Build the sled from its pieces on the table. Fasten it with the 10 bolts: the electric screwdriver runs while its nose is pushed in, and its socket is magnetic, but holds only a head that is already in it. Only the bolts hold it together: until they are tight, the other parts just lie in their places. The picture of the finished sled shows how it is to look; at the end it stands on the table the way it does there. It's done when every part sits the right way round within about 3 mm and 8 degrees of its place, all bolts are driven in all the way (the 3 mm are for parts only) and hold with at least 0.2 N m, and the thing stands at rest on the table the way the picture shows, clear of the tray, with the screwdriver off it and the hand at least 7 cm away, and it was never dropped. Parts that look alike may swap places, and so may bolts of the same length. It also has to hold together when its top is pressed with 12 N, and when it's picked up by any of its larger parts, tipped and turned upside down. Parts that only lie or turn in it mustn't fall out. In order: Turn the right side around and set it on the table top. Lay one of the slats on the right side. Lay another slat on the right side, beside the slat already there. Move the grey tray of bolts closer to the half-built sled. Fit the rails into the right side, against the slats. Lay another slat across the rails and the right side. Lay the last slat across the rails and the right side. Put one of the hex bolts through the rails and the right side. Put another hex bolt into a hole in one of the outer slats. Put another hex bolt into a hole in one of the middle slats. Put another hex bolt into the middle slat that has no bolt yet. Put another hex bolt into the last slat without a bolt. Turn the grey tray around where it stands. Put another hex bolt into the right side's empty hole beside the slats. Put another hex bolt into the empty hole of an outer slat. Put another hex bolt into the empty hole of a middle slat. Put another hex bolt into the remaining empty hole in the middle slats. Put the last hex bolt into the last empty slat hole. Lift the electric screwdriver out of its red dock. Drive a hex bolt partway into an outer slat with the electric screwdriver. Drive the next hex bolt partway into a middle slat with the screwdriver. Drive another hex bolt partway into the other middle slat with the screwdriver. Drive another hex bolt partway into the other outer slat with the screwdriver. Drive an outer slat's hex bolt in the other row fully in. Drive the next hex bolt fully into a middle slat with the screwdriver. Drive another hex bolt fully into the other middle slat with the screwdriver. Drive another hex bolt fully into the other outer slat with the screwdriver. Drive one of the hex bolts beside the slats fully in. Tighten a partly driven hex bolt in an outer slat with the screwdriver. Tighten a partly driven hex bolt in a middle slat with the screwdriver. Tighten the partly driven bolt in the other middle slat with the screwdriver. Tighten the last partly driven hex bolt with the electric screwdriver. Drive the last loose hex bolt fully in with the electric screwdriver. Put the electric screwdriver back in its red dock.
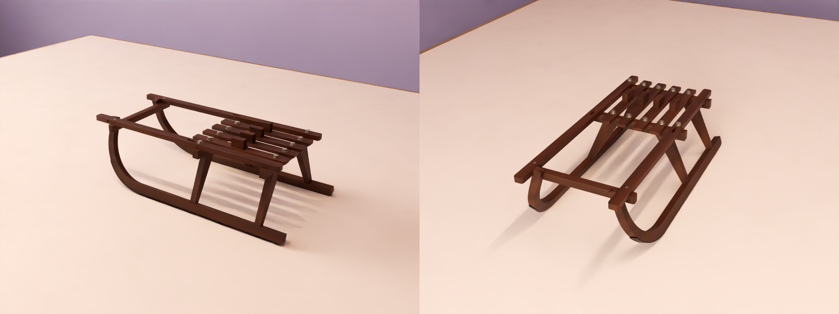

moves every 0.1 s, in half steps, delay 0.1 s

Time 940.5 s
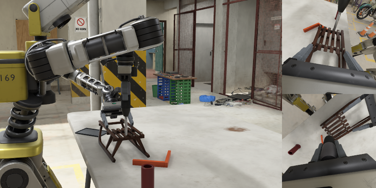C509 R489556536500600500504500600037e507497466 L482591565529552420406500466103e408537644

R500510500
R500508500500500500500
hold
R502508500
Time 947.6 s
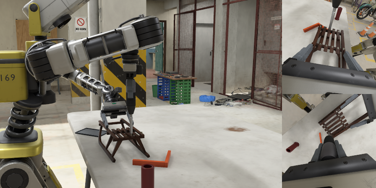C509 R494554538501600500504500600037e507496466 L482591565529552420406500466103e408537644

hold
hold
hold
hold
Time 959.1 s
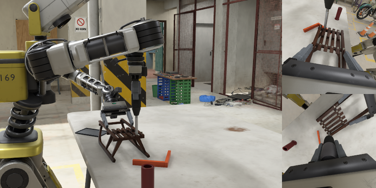C509 R499556540501600500504500600037e508498468 L482591565529552420406500466103e408537644

R502512500
R500510500
hold
hold
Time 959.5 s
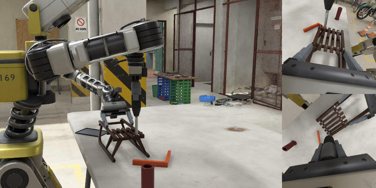C509 R499557540501600500504500600037e508498468 L482591565529552420406500466103e408537644

R502510499
hold
hold
R500508500
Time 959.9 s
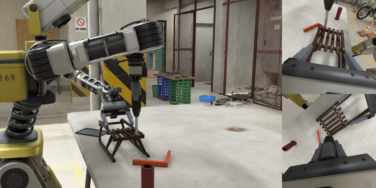C509 R499557540501600500504500600037e508499468 L482591565529552420406500466103e408537644

hold
R500510500
hold
hold
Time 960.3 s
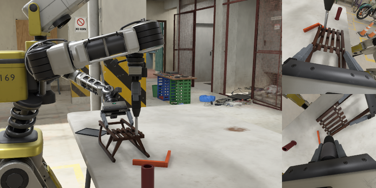C509 R499557540501600500503500600037e508499468 L482591565529552420406500466103e408537644

hold
hold
hold
hold
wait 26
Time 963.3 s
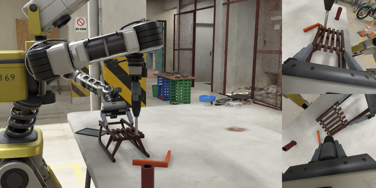C509 R499557540501600500504500600037e508499468 L482591565529552420406500466103e408537644

hold
hold
hold
hold
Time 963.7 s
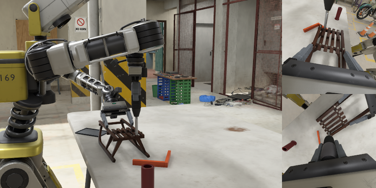C509 R499557540501600500504500600037e508499468 L482591565529552420406500466103e408537644

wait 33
R500500500
R500486500
R502480500
R502474500e496482499
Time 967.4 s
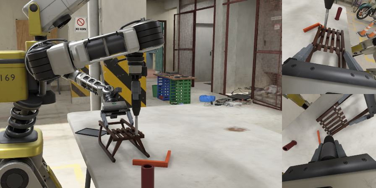C509 R499556540501600500504500600037e508498468 L482591565529552420406500466103e408537644

R507476504
R521484507502500500500
R527494507
R523502506
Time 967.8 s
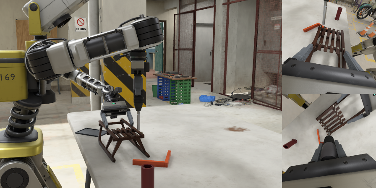C509 R502552541500600500504499600037e507496468 L482591565529552420406500466103e408537644

R514506503
hold
hold
hold
